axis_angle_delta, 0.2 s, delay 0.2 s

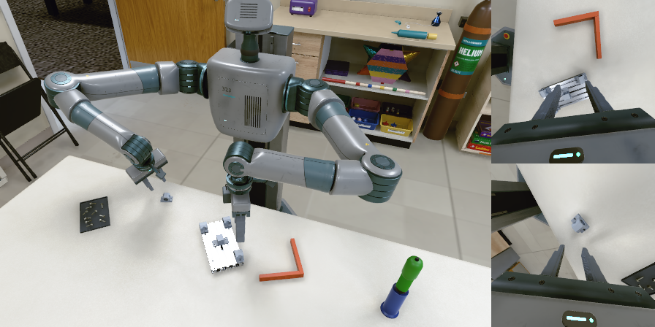R 378 -246 51, -39 -16 -91, 82 -50 -27, 44. L 529 142 120, 1 0 -100, 91 42 1, 62. Base. Camera 1135 379 889, -73 -27 -63, -35 94 1

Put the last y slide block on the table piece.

right position: 1.3 2.7 1.4; rotation: 0.42 -0.31 0.85 30.4
left position: 0.7 10.2 5.4; rotation: 0.02 0.01 -1.00 19.7
base: 0.0 0.0 0.0
